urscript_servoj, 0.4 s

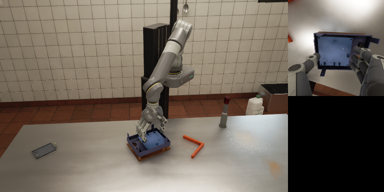R joints 43 43 -30 92 9 60 13, 313 -540 96, -1 -1 -100, -36 -93 1, 99, tips 0 -62 176, 30 60 178, 0 60 178, -30 60 178. Torso joints 705. Base. Camera 982 -1346 883, -59 66 -47, 75 66 -2
servoj([0.7565, 0.7516, -0.5197, 1.6139, 0.1524, 1.0468, 0.2262])
rq_move(90)
set_thumb([0.000, -0.062, 0.176])
set_index([0.030, 0.060, 0.178])
set_middle([0.000, 0.060, 0.178])
set_ring([-0.030, 0.060, 0.178])
set_torso([0.705])
set_base([0.000, 0.000, 0.0000])

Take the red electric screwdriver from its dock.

servoj([0.6686, 0.6113, -0.5402, 1.7098, 0.0720, 1.0879, 0.2109])
rq_move(88)
set_index([0.030, 0.061, 0.178])
set_middle([0.000, 0.061, 0.178])
set_base([0.000, 0.000, -0.0001])
